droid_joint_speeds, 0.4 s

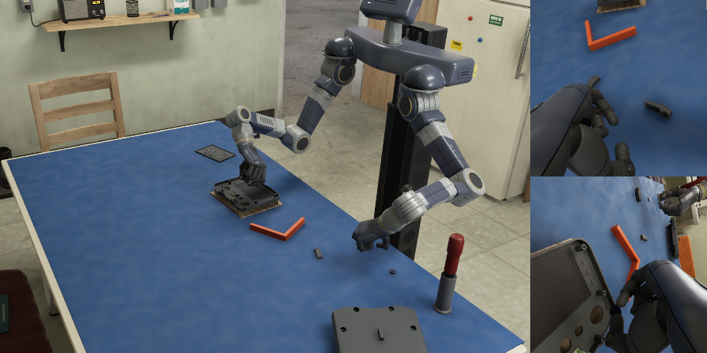R joints 4 37 -9 78 47 -100 -103, 537 -68 844, 41 13 -90, -39 92 -4, 3, tips 17 33 106, 18 59 109, 7 44 67, -10 41 60, -22 41 54. L joints 81 54 -69 74 87 -99 -59, 382 391 815, -30 -11 -95, -57 81 9, 13, tips 17 -27 107, 17 -67 108, 6 -43 75, -10 -40 66, -21 -39 59. Torso joints 530. Base. Camera 1356 1382 1728, -46 -76 -45, -86 51 2

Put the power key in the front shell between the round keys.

[-0.01, 0.11, 0.05, -0.31, -0.10, 0.08, 0.30, 1.00, 0.000, 0.000, 0.000, 0.000, 0.000, 0.000, 0.000, 0.000, 0.000, 0.000, 0.000, 0.000, 0.000, 0.000, 0.000, 0.37, -0.14, 0.04, 0.02, -0.11, 0.11, -0.79, 0.86, 0.000, 0.000, 0.000, 0.000, 0.000, 0.000, 0.000, 0.000, 0.000, 0.000, 0.000, 0.000, 0.000, 0.000, 0.000, 0.000, 0.000, 0.000, 0.000]
